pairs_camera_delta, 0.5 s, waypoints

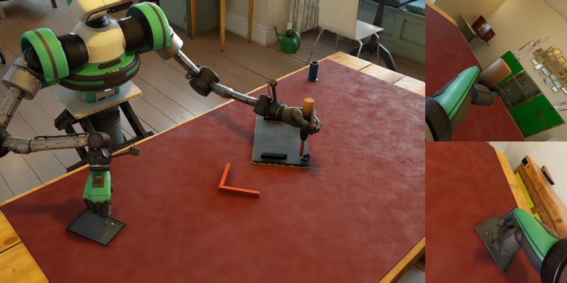R -308 216 1288, 0 82 58, 3 58 -82, 0, tips 17 41 106, 19 50 108, 6 44 64, -10 43 58, -22 41 52. L 324 -43 1398, 22 56 -80, -98 13 -18, 0, tips 14 -49 121, 22 -43 123, 5 -47 123, -9 -33 64, -21 -36 65. Base. Camera 1720, 0 -82 -58

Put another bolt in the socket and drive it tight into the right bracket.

R: position x=+0 y=+0 z=+0 thumb thumb_x=+2 thumb_y=+14 thumb_z=-10 index index_x=+3 index_y=-13 index_z=-10 middle middle_x=+0 middle_y=+0 middle_z=+0 ring ring_x=+0 ring_y=+0 ring_z=+0 little little_x=+0 little_y=+0 little_z=+0 | L: position x=+4 y=+1 z=+4 rotation rx=+0.4 ry=-0.1 rz=+0.0 thumb thumb_x=-6 thumb_y=-15 thumb_z=-8 index index_x=-4 index_y=+10 index_z=-5 middle middle_x=+0 middle_y=+12 middle_z=-8 ring ring_x=+0 ring_y=-4 ring_z=-4 little little_x=+1 little_y=-3 little_z=-6 | base forward=+0 left=+0 turn_left=+0.0
